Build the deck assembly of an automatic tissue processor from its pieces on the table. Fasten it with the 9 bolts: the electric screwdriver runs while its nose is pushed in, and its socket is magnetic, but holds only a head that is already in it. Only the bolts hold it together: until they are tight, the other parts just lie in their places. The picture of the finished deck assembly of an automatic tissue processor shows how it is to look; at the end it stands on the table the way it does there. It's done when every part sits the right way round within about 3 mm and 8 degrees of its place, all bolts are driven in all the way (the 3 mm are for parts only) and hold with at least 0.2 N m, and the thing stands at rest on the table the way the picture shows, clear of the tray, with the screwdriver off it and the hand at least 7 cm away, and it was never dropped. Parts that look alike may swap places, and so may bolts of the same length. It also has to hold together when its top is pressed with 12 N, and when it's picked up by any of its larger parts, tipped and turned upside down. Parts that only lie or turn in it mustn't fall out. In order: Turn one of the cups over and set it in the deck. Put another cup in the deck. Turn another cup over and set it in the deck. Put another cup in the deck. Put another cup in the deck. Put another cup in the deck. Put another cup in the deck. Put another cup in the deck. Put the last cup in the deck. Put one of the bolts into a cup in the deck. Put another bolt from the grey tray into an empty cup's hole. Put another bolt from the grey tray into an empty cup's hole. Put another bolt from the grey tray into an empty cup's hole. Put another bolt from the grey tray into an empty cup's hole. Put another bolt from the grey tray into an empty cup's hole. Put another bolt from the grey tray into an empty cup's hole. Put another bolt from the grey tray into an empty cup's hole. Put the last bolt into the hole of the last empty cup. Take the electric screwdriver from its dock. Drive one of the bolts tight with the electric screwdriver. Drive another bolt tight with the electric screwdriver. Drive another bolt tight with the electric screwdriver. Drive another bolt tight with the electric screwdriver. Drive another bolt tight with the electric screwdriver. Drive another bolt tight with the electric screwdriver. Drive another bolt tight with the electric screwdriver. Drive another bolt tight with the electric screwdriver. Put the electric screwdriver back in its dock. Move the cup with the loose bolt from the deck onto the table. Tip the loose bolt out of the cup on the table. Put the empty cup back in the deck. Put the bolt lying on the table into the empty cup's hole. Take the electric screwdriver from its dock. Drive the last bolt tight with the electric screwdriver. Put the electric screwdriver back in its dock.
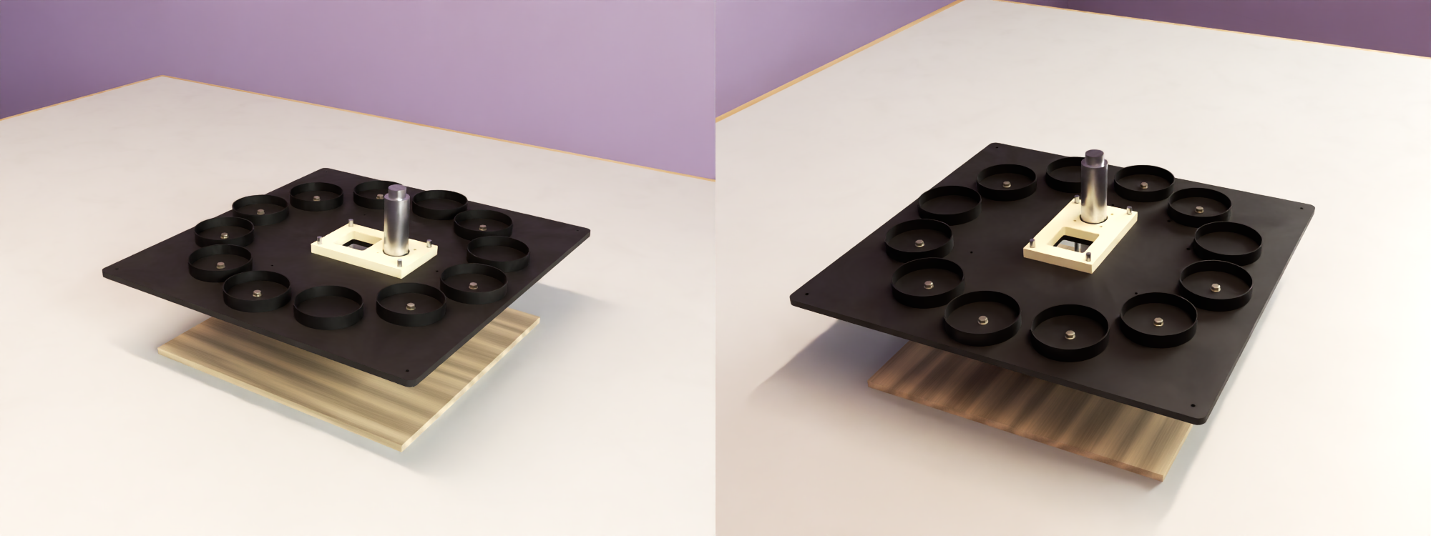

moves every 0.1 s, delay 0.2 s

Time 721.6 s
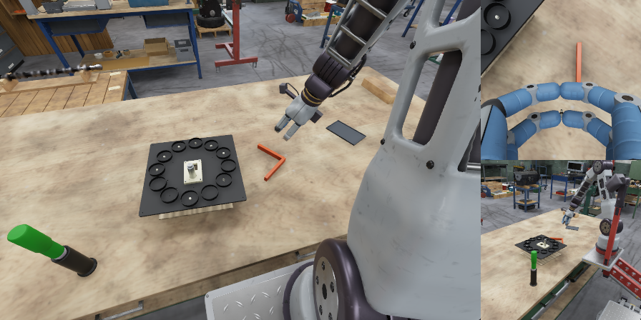C548 R535610376474594521563501577000t518493630i518506629m482508630r482492631e546477303 E484548

R454500480495517497500
R454500480496517497500
R454501479495518498500
R455503480495518498500
R455503481495518498500
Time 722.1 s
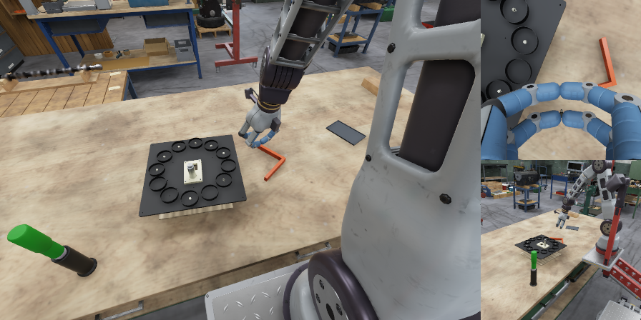C548 R511609366487597519583500555000t518493630i518506629m482508630r482492631e533475296 E484548

R456502480495518499500
R456501480495518499500
R456502481495518499500
R456504482495518500500
R458505482495517500500
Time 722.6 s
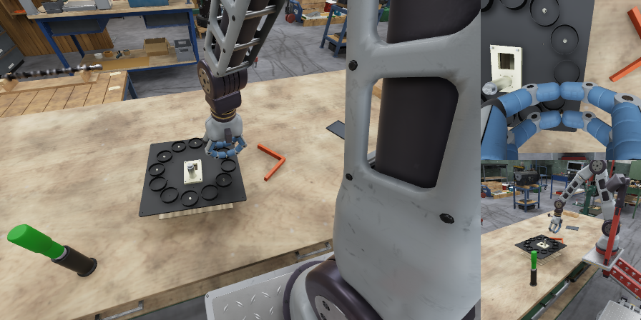C548 R487610354497599513597500525000t518493630i518506629m482508630r482492631e521476294 E484548

R458506482495517500500
R457506482495518501500
R459508481495518501500
R461512481495517501500
R469521484496517501500
